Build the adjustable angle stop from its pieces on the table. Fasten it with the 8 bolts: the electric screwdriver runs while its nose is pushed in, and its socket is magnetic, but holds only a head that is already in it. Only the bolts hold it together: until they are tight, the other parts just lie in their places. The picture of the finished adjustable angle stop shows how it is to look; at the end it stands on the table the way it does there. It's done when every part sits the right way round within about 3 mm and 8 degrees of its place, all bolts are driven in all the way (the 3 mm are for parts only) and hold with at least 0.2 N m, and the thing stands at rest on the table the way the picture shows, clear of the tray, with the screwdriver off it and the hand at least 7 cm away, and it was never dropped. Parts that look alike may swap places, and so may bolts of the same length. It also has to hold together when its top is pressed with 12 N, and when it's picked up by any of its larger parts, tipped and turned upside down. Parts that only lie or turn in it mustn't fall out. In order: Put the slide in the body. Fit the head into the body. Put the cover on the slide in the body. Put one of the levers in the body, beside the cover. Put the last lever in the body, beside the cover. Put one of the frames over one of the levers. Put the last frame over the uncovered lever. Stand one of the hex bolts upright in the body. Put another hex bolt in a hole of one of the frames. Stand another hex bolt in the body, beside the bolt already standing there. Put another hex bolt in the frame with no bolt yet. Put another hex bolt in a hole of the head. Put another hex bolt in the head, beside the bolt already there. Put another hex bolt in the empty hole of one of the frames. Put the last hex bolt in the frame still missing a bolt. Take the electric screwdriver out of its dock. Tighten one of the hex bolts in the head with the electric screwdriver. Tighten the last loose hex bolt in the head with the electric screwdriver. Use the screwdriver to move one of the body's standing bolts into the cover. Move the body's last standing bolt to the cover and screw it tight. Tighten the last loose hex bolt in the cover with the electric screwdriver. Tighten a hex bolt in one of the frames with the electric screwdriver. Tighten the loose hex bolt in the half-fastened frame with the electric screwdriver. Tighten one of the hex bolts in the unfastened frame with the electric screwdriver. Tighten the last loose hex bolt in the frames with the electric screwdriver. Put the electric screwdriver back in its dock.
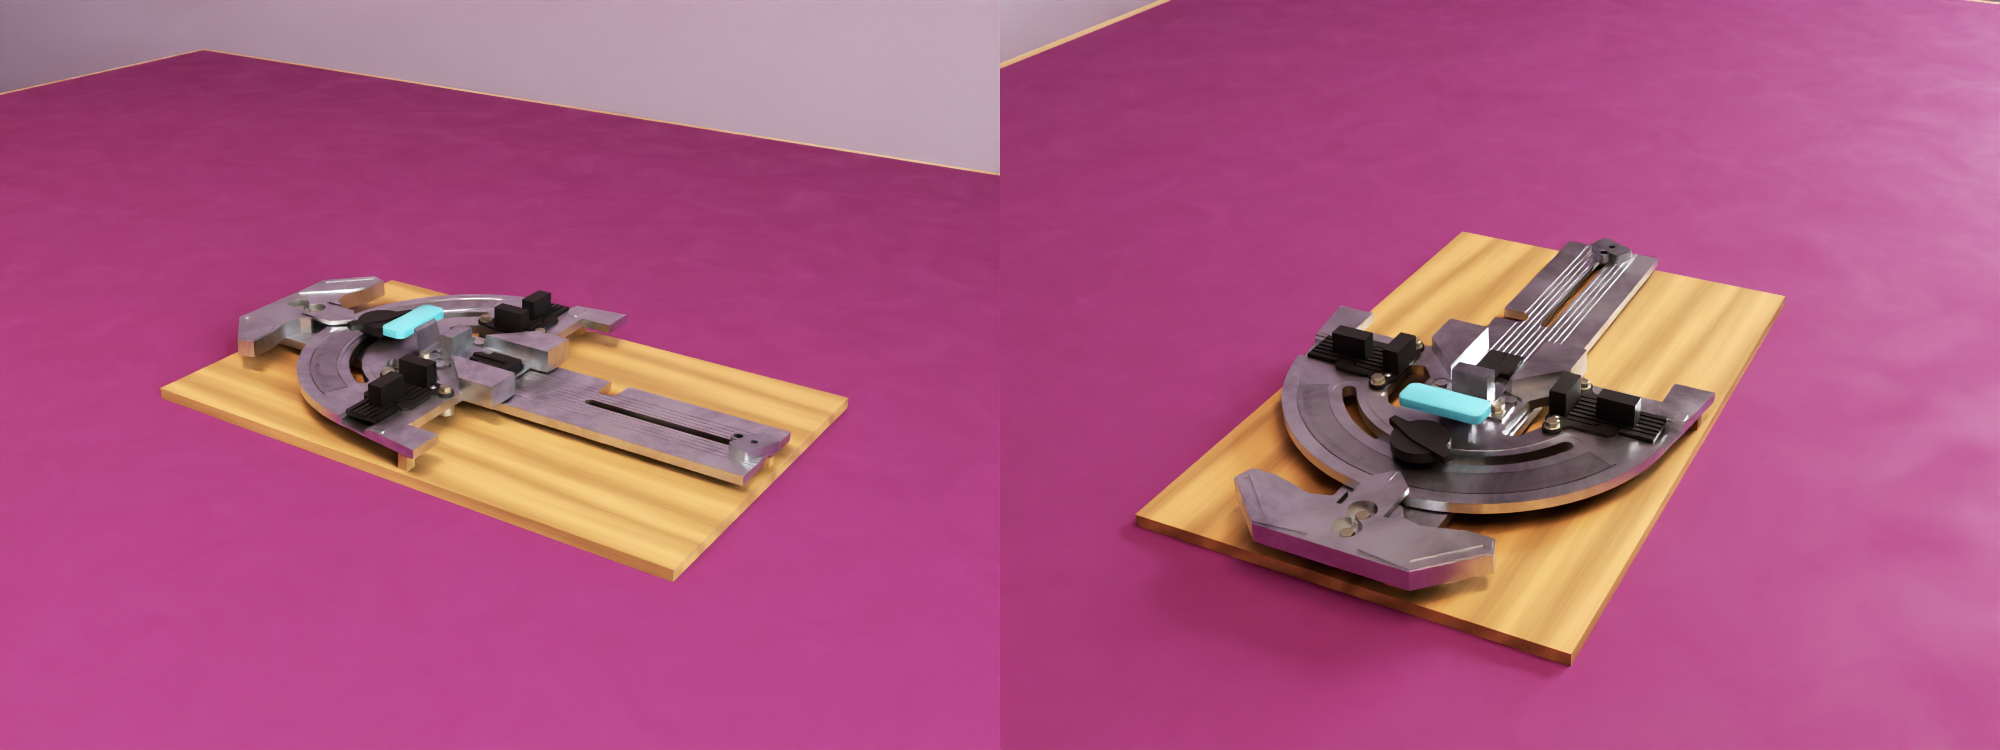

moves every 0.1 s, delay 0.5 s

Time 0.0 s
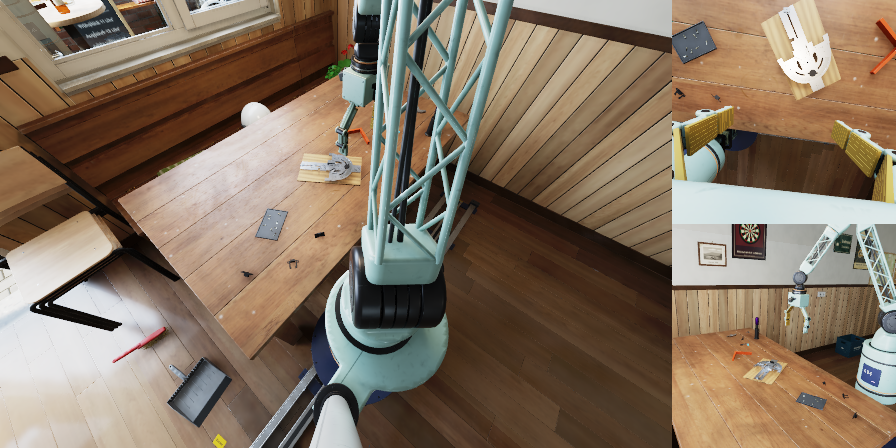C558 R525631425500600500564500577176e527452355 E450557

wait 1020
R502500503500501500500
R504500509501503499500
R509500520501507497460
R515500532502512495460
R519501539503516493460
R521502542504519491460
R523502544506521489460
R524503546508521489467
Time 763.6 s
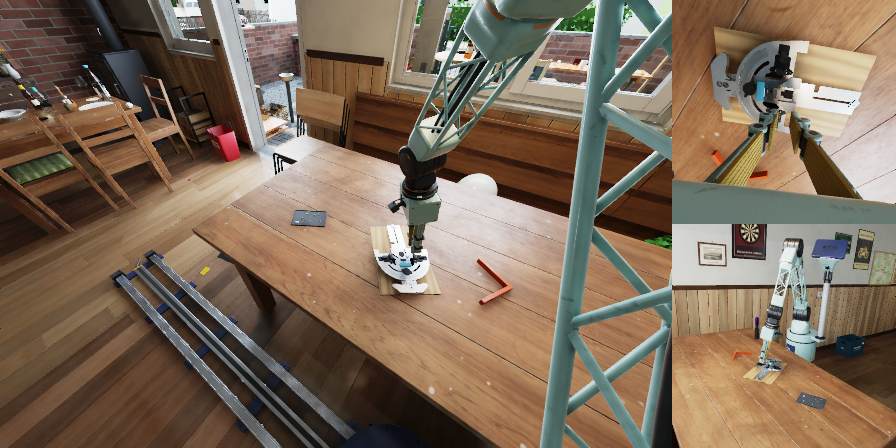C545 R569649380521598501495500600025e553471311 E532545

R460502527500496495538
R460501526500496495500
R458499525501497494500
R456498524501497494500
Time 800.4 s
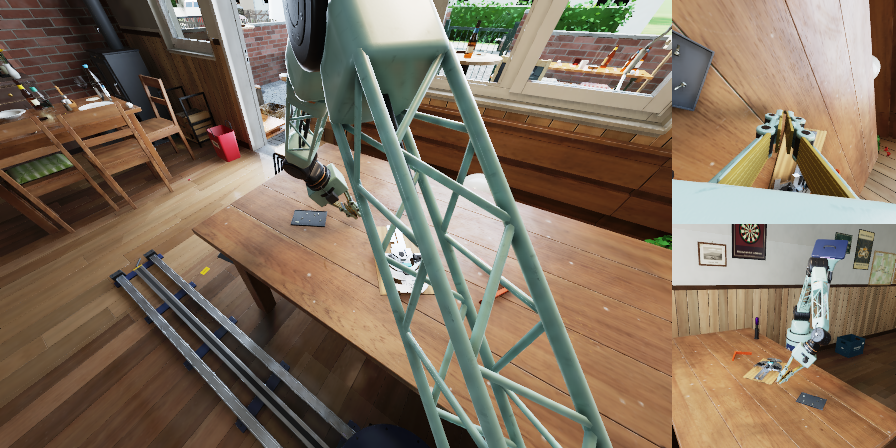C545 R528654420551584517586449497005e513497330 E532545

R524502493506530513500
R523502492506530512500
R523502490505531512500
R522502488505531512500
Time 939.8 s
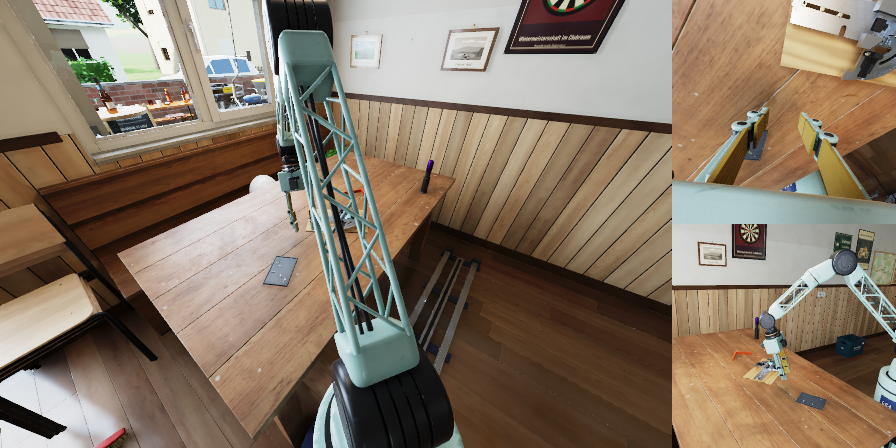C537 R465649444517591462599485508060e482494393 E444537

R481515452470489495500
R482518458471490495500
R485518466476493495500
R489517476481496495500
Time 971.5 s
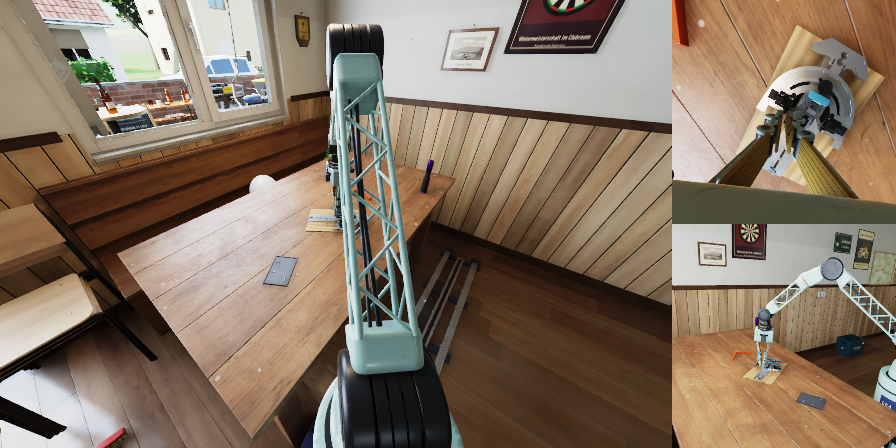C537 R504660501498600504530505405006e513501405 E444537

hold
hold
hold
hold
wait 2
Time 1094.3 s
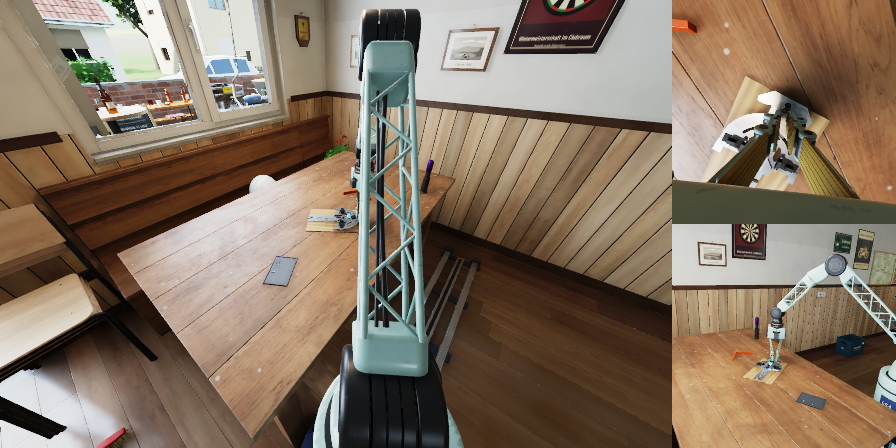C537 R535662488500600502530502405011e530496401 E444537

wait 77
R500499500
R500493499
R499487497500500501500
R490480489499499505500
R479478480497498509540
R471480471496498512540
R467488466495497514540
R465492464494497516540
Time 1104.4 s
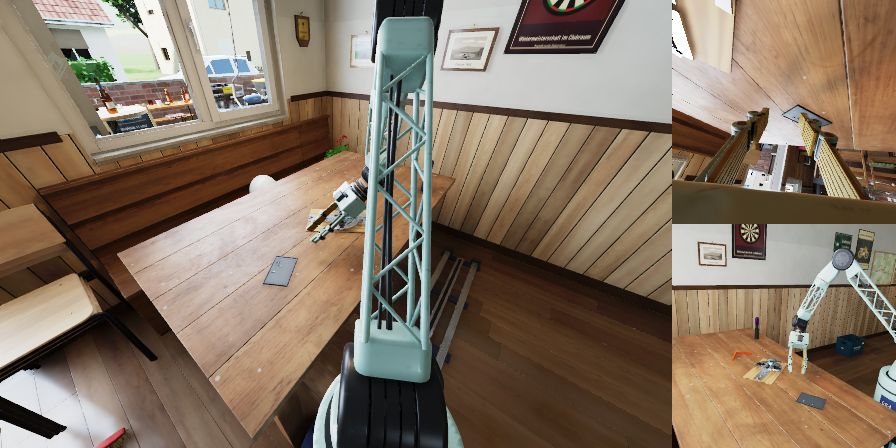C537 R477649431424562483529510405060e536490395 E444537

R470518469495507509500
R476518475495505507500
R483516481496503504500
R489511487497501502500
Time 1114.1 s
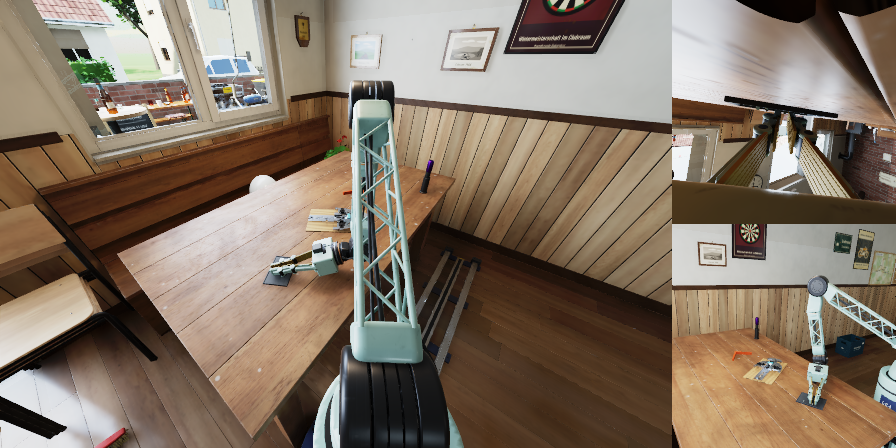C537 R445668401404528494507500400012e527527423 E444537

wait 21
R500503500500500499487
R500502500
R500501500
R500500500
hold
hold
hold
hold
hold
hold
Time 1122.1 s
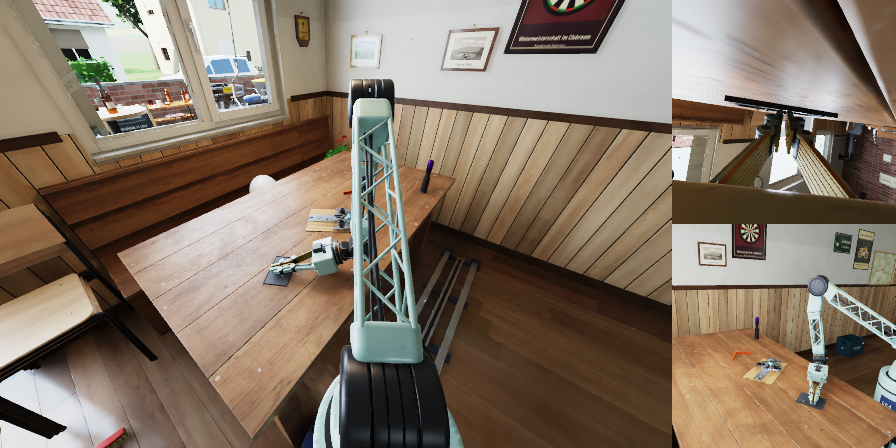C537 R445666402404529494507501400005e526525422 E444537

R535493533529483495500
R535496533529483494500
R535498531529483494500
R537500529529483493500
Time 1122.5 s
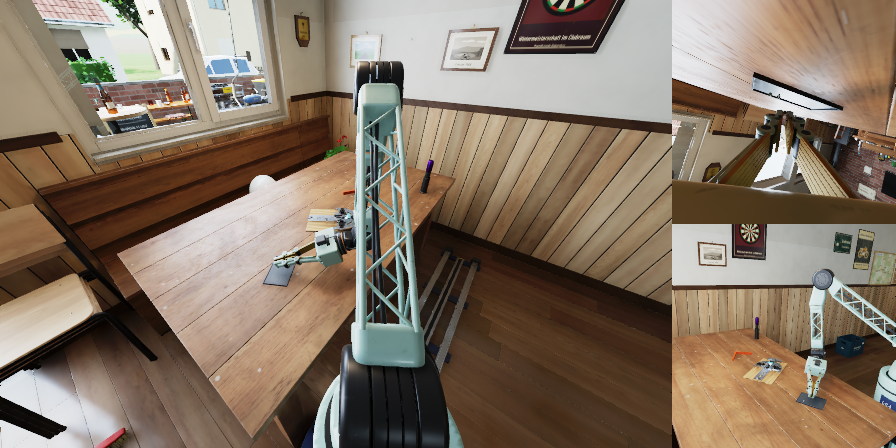C537 R452659408406533489520525405005e531513414 E444537

R537500530528482492500
R535500532528480491500
R536499533527479490500
R537498532526479489500
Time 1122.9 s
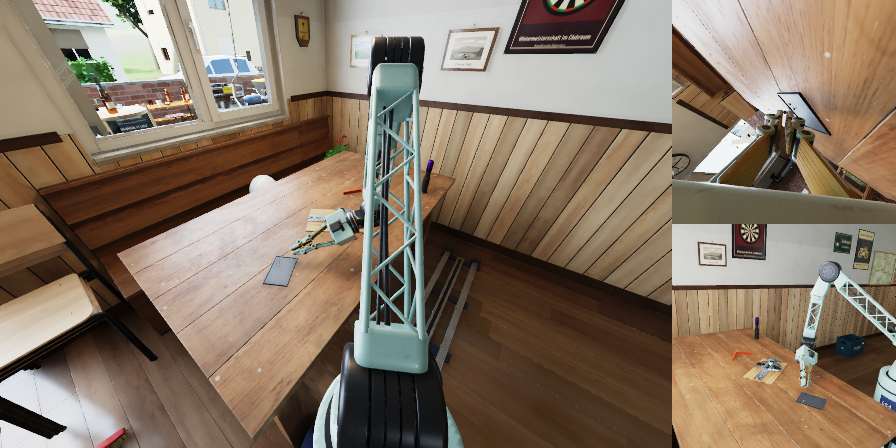C537 R470657423414547482547562438005e538504407 E444537

R538498534526478489500
R538499535525477489500
R539501534523476488500
R540502533522476487500
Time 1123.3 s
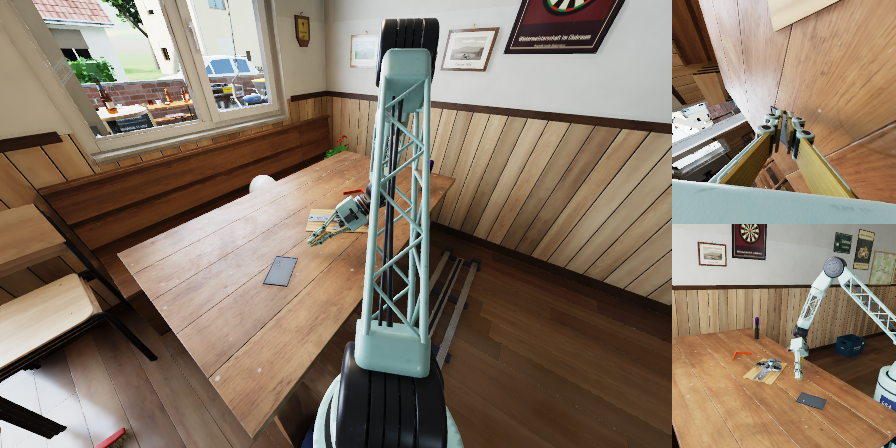C537 R486656436426564480567573484005e541497401 E444537

R540501534522476487500
R540498536521475487500
R539498536519474486500
R539500536518473485500
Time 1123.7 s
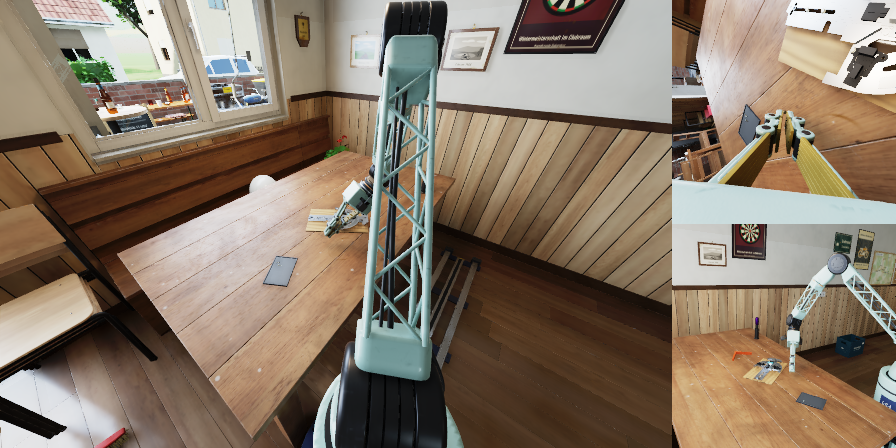C537 R502656451442580482573560534005e541493397 E444537

R539500537517472485500
R540499537516472485500
R538500534514474486500
R535501529512476486500
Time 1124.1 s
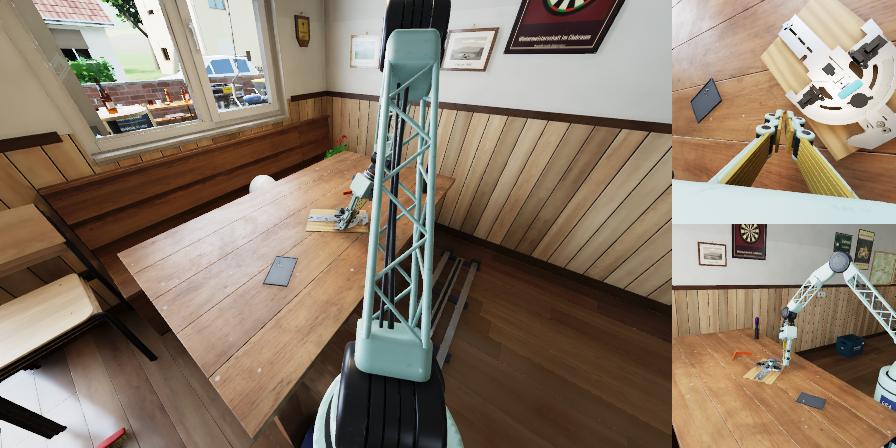C537 R518655464459591488562537569005e541491396 E444537

R528504524509479488500
R521506520506483490500
R512510513504489493500
R505512506502495495500
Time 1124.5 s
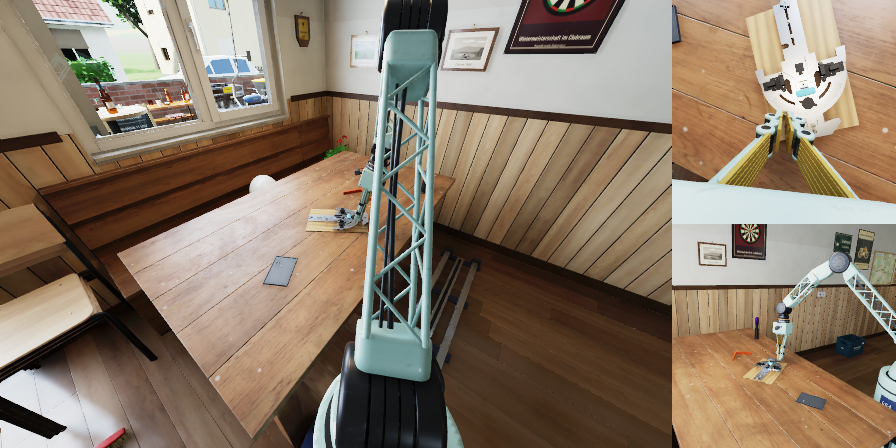C537 R535655479480598497531510595005e540492397 E444537

R501510501501498497500
hold
hold
hold
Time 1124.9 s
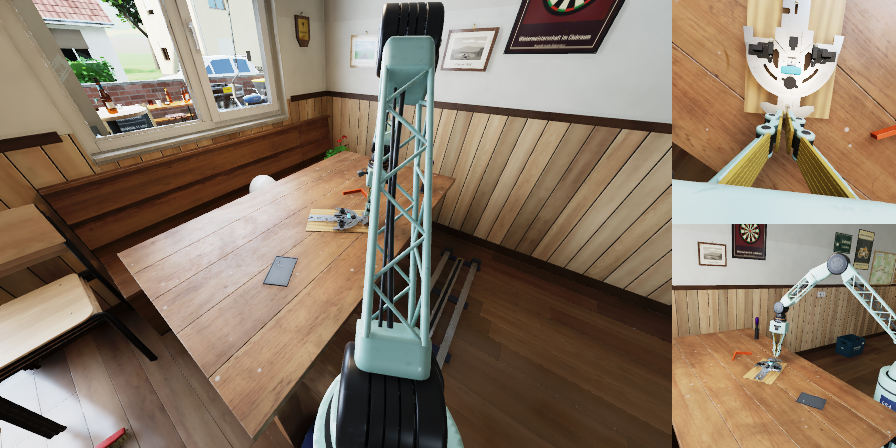C537 R545657488492600502506499600005e539495399 E444537

hold
hold
hold
hold
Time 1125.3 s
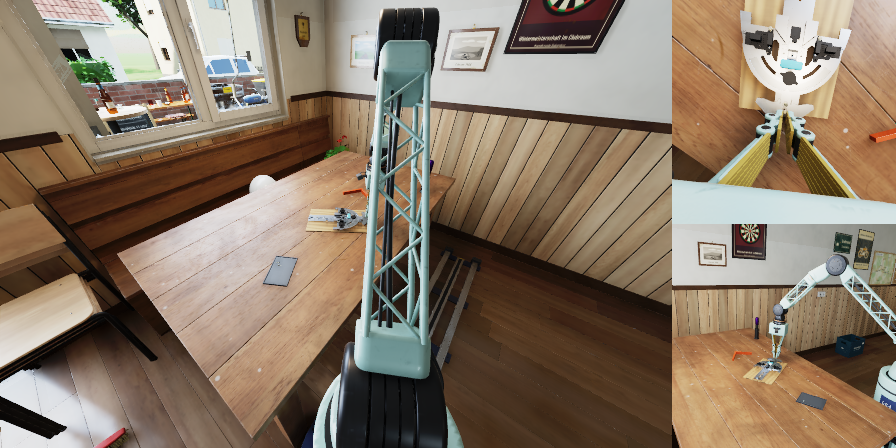C537 R545659488495600503504498600005e539495400 E444537

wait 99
R500500500501500500500
R501501500502500500500
R501502500
R500503500501500500500
R500502500501500500500
hold
hold
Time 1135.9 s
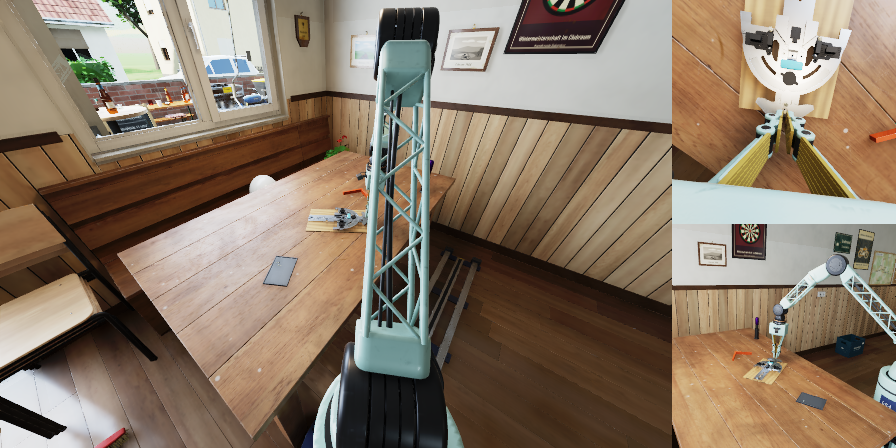C537 R545660488495600504504497600005e539495400 E444537

hold
hold
hold
hold
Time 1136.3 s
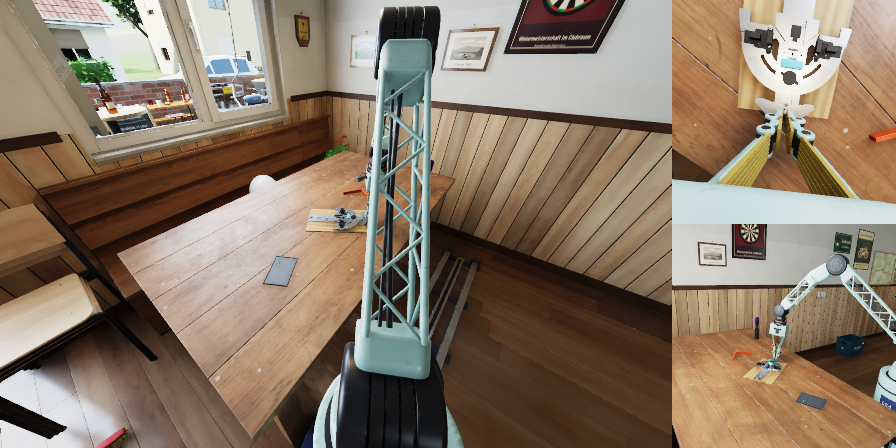C537 R545660488494600505504495600005e539495399 E444537

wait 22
R500502500
R500503500
R500503500
hold
R500501500
hold
hold
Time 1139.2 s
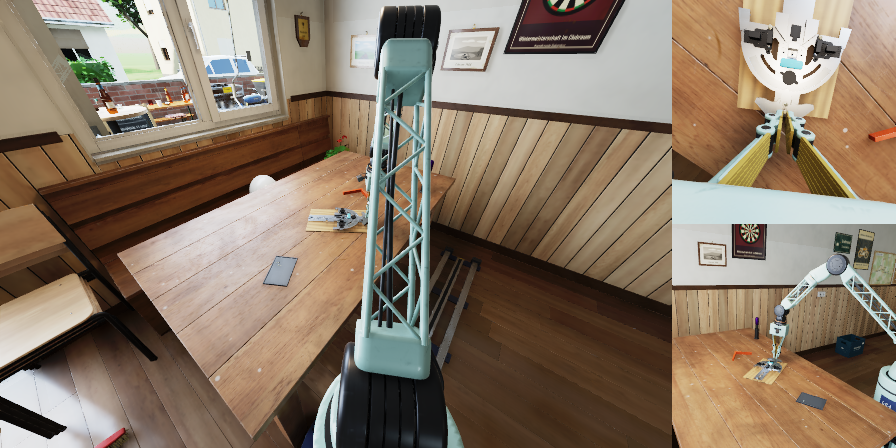C537 R545661488494600505504495600005e539495400 E444537

hold
hold
hold
hold
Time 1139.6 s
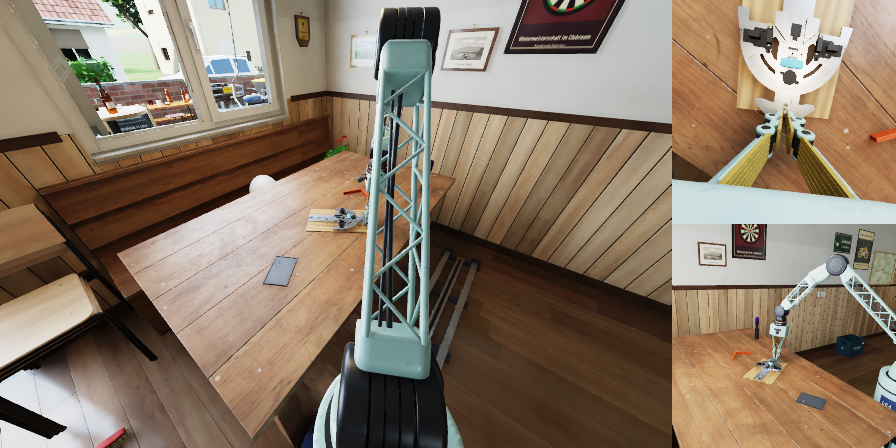C537 R545661488494600505504495600005e539495400 E444537

hold
R500501500500500500514
R500501500500500500505
hold
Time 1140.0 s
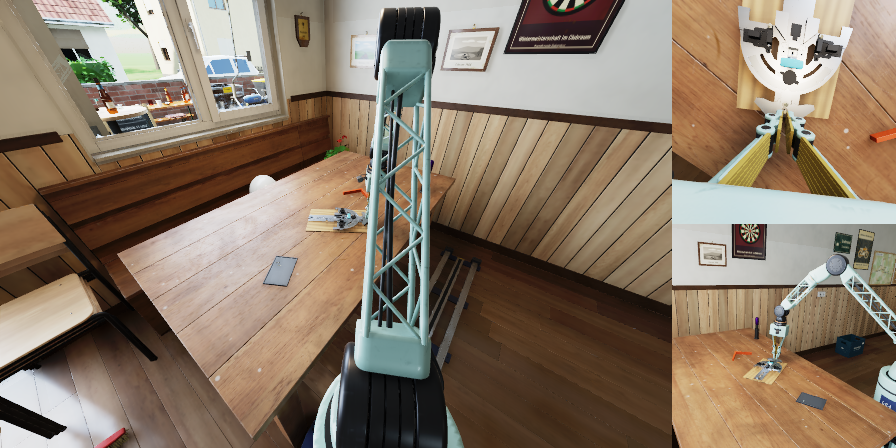C537 R545661488494600505504495600005e539495400 E444537

R500500500
hold
hold
hold
hold
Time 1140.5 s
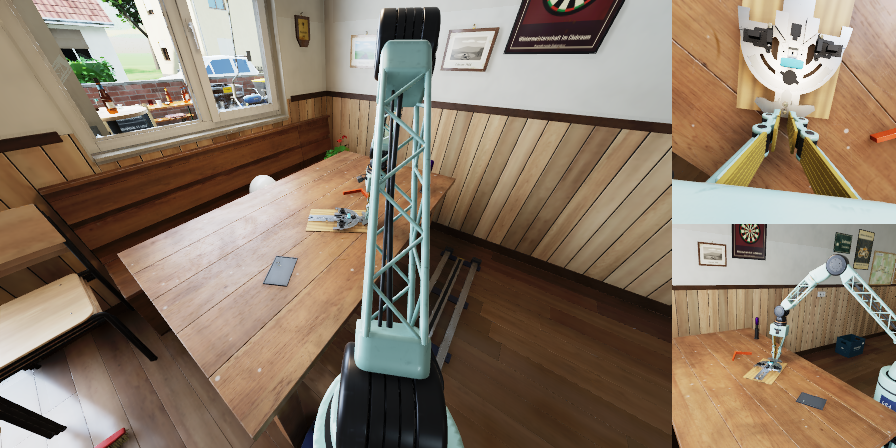C537 R545661488494600505504495600020e539495400 E444537

hold
hold
hold
hold
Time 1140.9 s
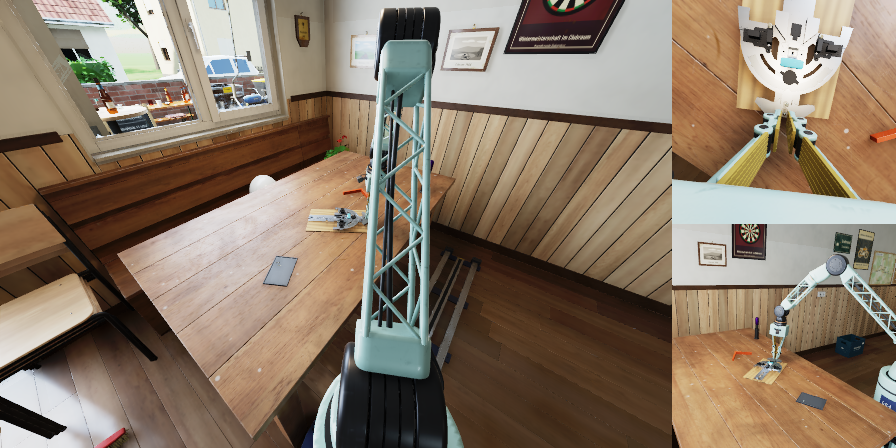C537 R545662488494600505504495600011e539495400 E444537

hold
hold
hold
hold
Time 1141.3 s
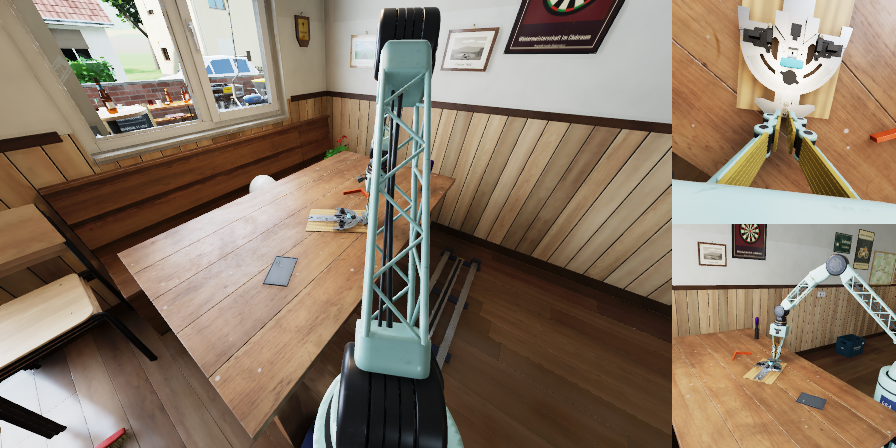C537 R545662488494600505504495600011e539495400 E444537

hold
hold
hold
hold
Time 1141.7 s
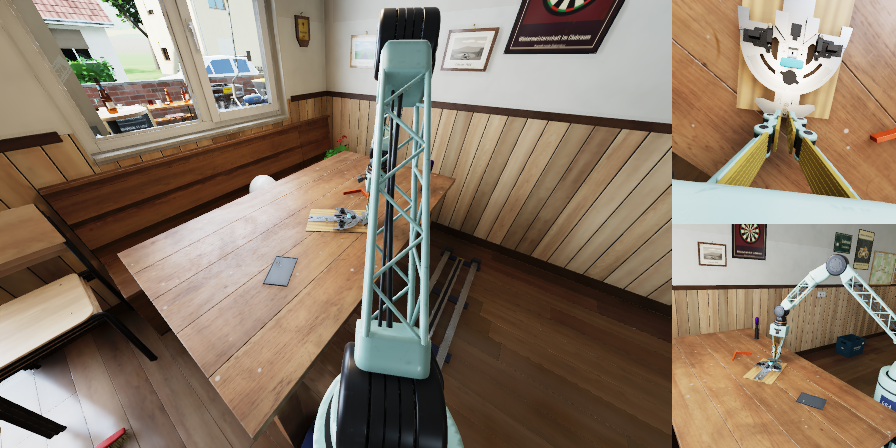C537 R545662488494600505504495600011e539495400 E444537

hold
hold
hold
hold
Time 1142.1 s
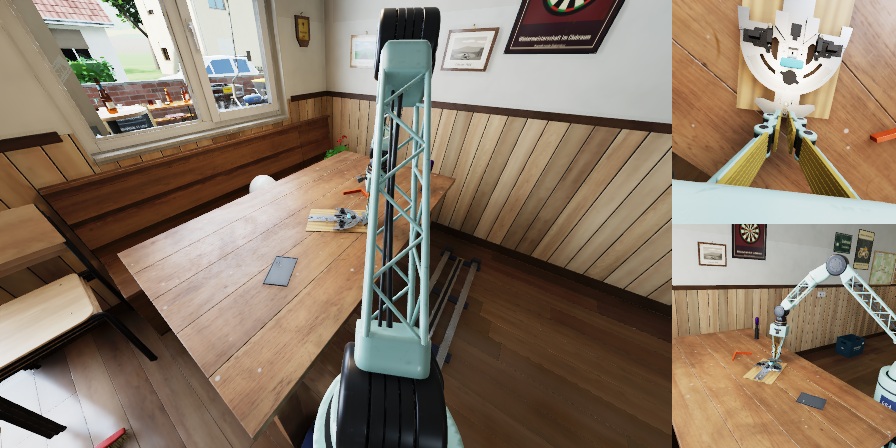C537 R545662488494600505504495600011e539495400 E444537

hold
hold
hold
hold
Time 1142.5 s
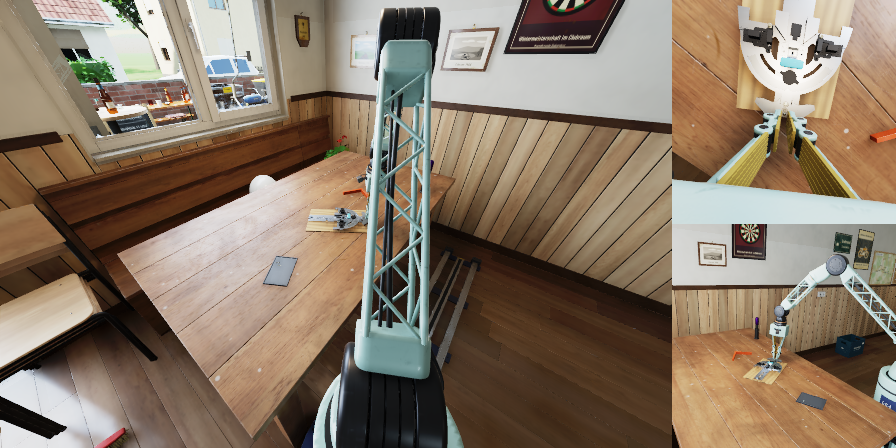C537 R545662488494600505504495600011e539495400 E444537

hold
hold
hold
hold
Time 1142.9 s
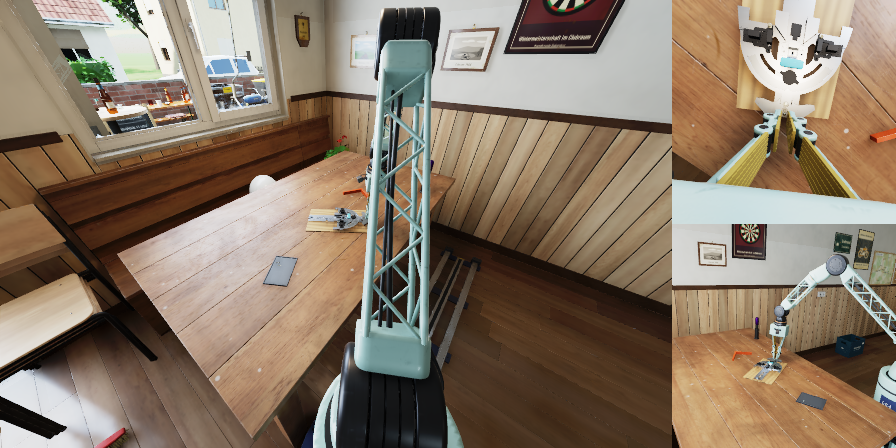C537 R545662488494600505504495600011e539495400 E444537

hold
hold
hold
hold
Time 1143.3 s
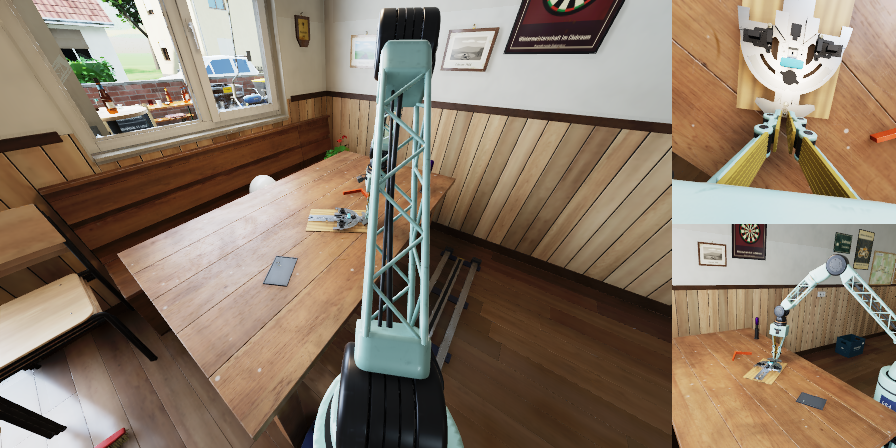C537 R545662488494600505504495600011e539495400 E444537

hold
hold
hold
hold
hold
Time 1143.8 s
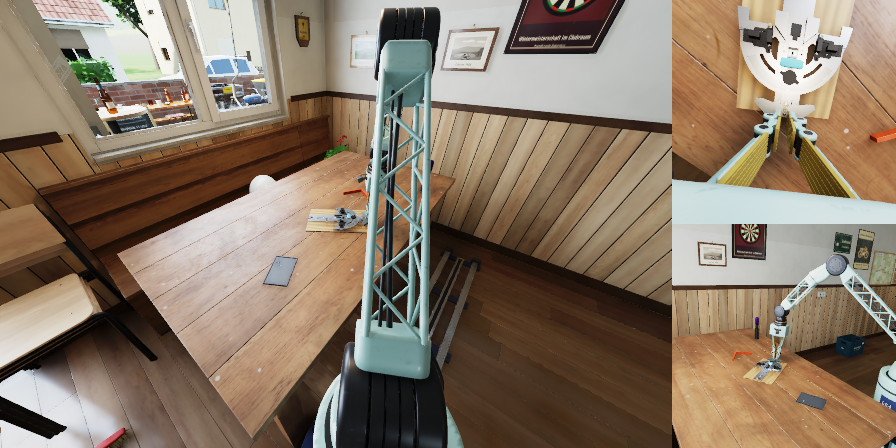C537 R545662488494600505504495600011e539495400 E444537

hold
hold
hold
hold
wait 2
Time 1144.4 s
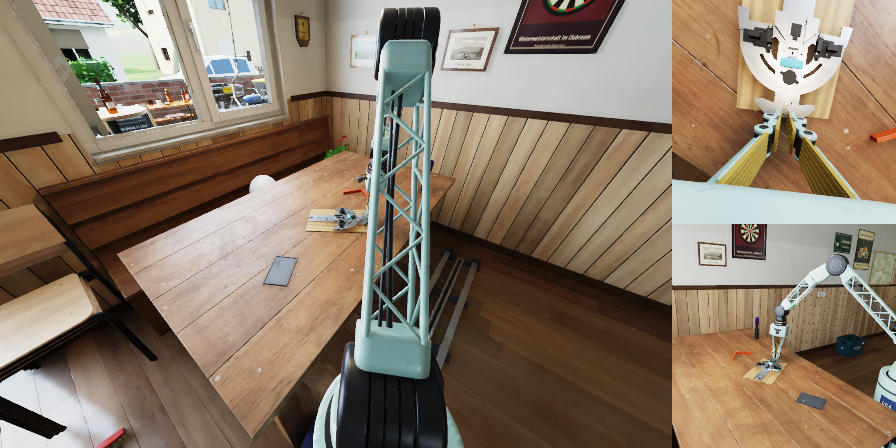C537 R545662488494600505504495600011e539495400 E444537

hold
hold
hold
hold
hold
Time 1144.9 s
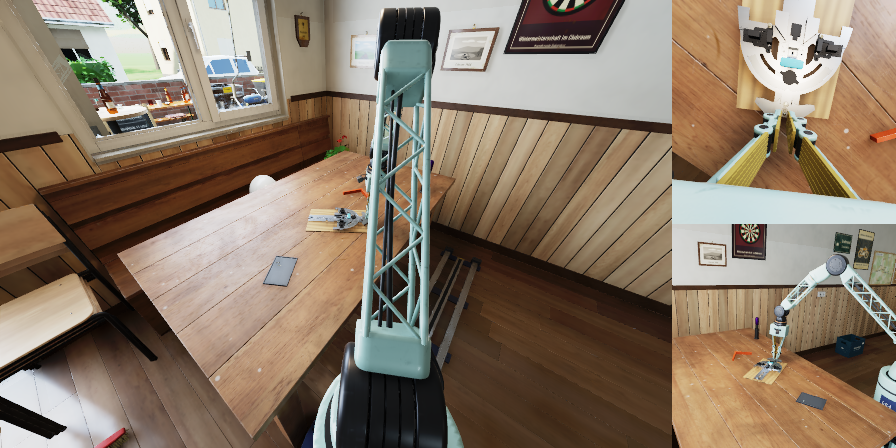C537 R545662488494600505504495600011e539495400 E444537

hold
hold
hold
hold
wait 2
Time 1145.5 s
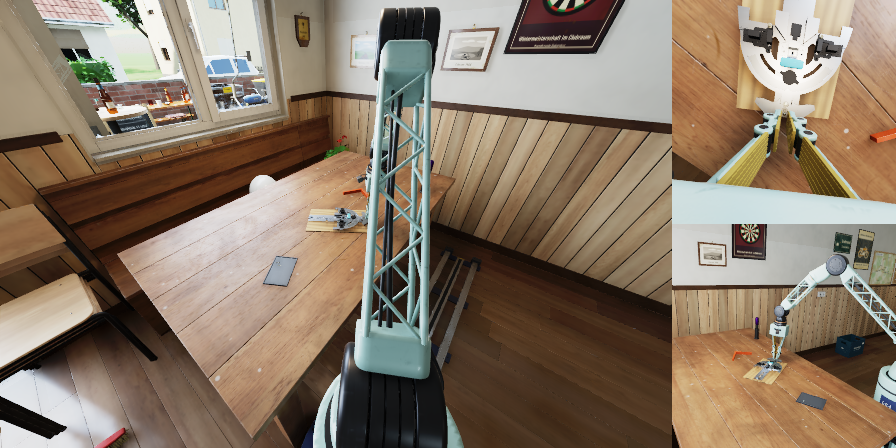C537 R545662488494600505504495600011e539495400 E444537

hold
hold
hold
hold
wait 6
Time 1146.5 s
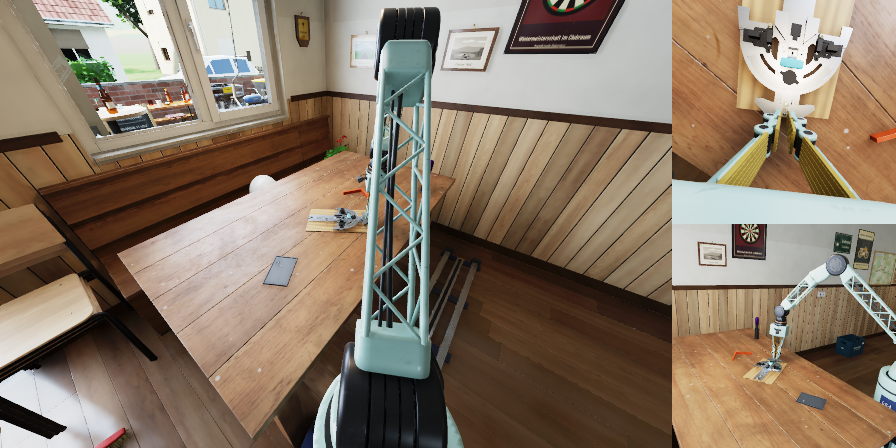C537 R545662488494600505504495600011e539495400 E444537

hold
hold
hold
hold
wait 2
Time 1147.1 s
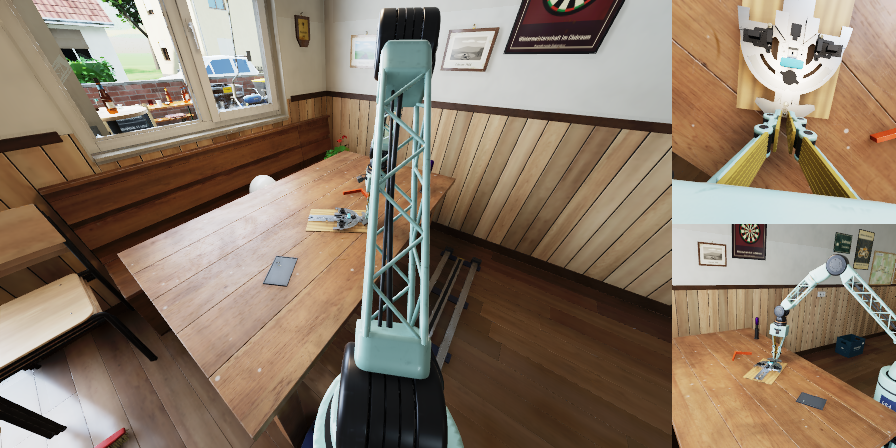C537 R545662488494600505504495600011e539495400 E444537

hold
hold
hold
hold
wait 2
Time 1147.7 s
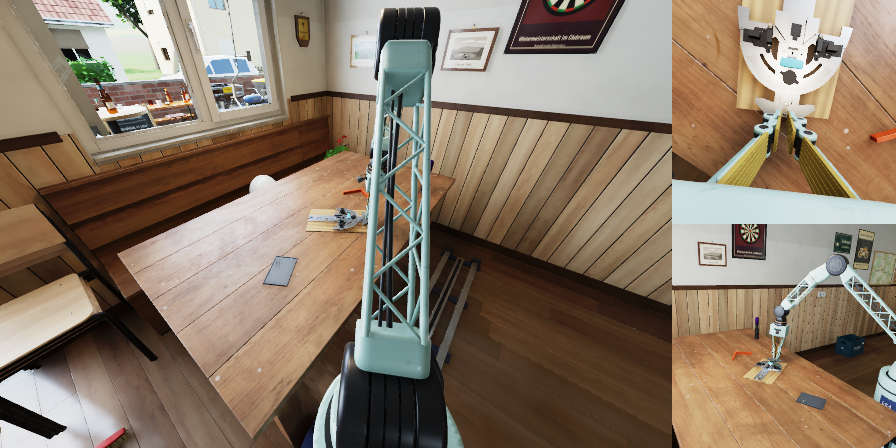C537 R545662488494600505504495600011e539495400 E444537

hold
hold
hold
hold
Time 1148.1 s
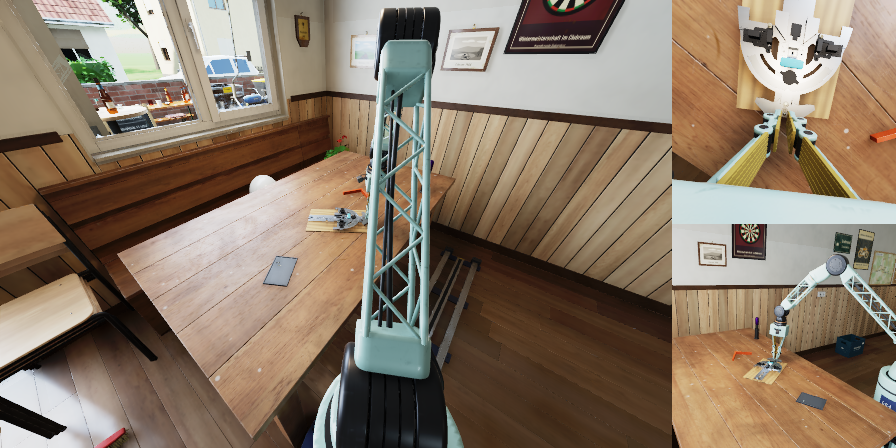C537 R545662488494600505504495600011e539495400 E444537

hold
hold
hold
hold
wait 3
